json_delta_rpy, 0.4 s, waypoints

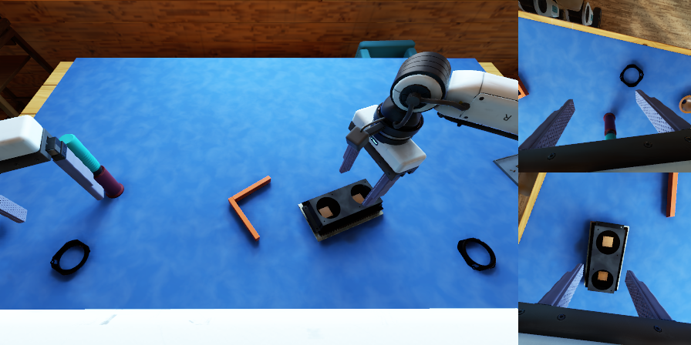R 428 -216 136, 0 0 -100, 93 37 0, 80. L 344 350 212, -1 -1 -100, -34 94 0, 116. Base. Head 0 56. Camera 141 0 605, 56 0 -83, 0 -100 0

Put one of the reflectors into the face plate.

{"right": {"position": {"x": -0.5, "y": -0.2, "z": 0.6}, "rotation": {"roll": 0.0, "pitch": 0.2, "yaw": 0.0}}, "left": {"position": {"x": 4.2, "y": 87.5, "z": -28.7}, "rotation": {"roll": 0.6, "pitch": 0.1, "yaw": 18.8}, "grip": 0.84}, "base": {"forward": 0.0, "left": 0.1, "turn_left": 0.0}}
